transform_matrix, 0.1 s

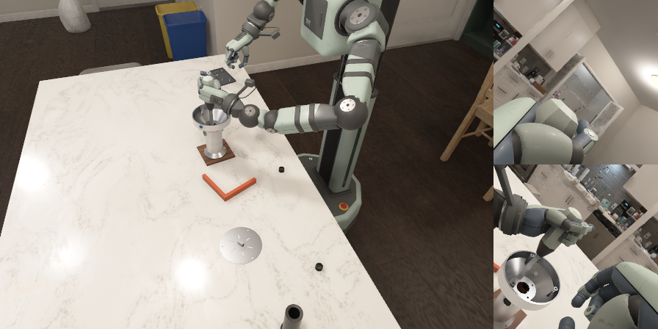R 432 56 1043, 15 18 -97, 97 18 19, 6, tips 15 26 90, 15 53 92, 5 37 62, -8 34 56. L 555 107 1069, 2 -98 21, -98 -6 -18, 0, tips 31 -50 88, 17 -30 66, 5 -27 62, -7 -24 59. Base. Camera 732 1052 1613, -23 -68 -70, -95 32 -1
right matrix: -0.204 0.967 0.154 0.432 0.968 0.175 0.181 0.056 0.148 0.186 -0.971 1.043; gripper: 0.006; thumb: 0.015 0.026 0.090; index: 0.015 0.053 0.092; middle: 0.005 0.037 0.062; ring: -0.008 0.034 0.056
left matrix: -0.184 -0.983 0.025 0.555 0.204 -0.063 -0.977 0.107 0.961 -0.175 0.212 1.069; gripper: 0.000; thumb: 0.031 -0.050 0.088; index: 0.017 -0.030 0.066; middle: 0.005 -0.027 0.062; ring: -0.007 -0.024 0.059
base: 0.000 0.000 0.000

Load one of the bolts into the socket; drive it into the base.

right matrix: -0.204 0.967 0.154 0.433 0.968 0.175 0.181 0.056 0.148 0.186 -0.971 1.043; middle: 0.005 0.037 0.061
left matrix: -0.181 -0.983 0.023 0.555 0.209 -0.061 -0.976 0.107 0.961 -0.172 0.216 1.064; thumb: 0.028 -0.061 0.082; index: 0.017 -0.036 0.043; middle: 0.005 -0.036 0.044; ring: -0.008 -0.034 0.040
